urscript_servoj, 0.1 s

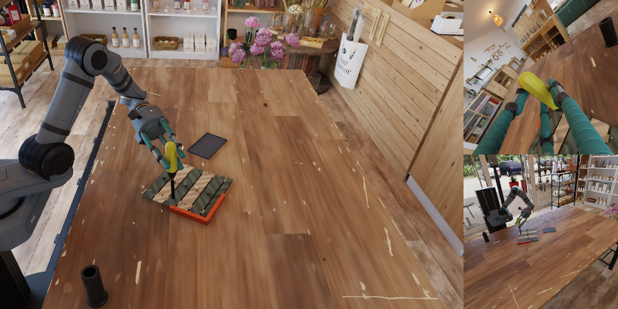R joints -24 -30 33 118 -97 109 -62, 541 82 171, 48 -84 -24, -87 -50 0, 45. Torso joints 586. Base. Camera 590 -722 802, 11 79 -60, 99 -9 6
servoj([-0.4157, -0.5269, 0.5699, 2.0510, -1.6973, 1.8978, -1.0761])
rq_move(165)
set_torso([0.586])
set_base([0.000, 0.000, 0.0000])

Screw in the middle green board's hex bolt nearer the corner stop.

servoj([-0.4146, -0.5272, 0.5769, 2.0492, -1.6950, 1.8927, -1.0705])
rq_move(195)
